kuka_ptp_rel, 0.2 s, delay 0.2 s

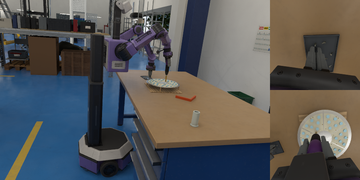R joints 130 6 52 82 -34 -76 82, 555 -5 219, 22 -1 -98, -4 -100 0, 35. L joints 131 4 -4 99 2 -35 90, 509 306 29, 2 7 -100, -99 17 0, 6. Torso joints 686. Base. Camera -311 -1701 523, 30 91 -29, 95 -29 8

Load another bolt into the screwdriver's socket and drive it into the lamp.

R: PTP_REL {A1 3.12, A2 0.55, A3 1.91, A4 -1.15, A5 3.74, A6 -4.63, A7 -0.64}
R: GRIP(0.1)
L: PTP_REL {A1 -0.67, A2 -0.51, A3 -0.21, A4 -0.15, A5 0.78, A6 0.57, A7 1.39}
L: GRIP(8.0)
